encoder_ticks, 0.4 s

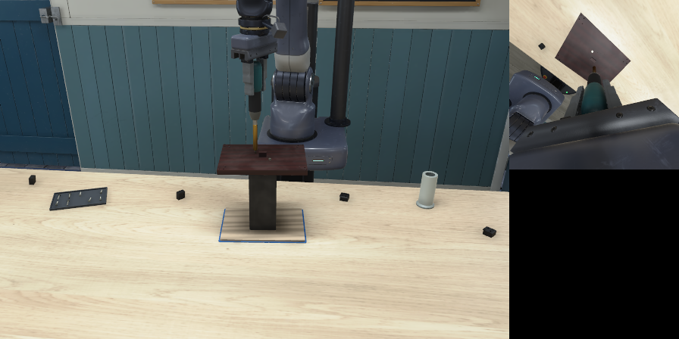R joints 10 17 74 1 89 -70, 467 -71 357, 0 0 -100, 87 -50 0, 35. Torso joints 466. Base. Camera 1507 50 649, -90 -11 -43, -11 99 -1
2163,2243,2894,2057,3058,1249,35,466,0,0,2048

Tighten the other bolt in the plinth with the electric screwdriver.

2162,2244,2897,2057,3053,1250,0,466,0,0,2048
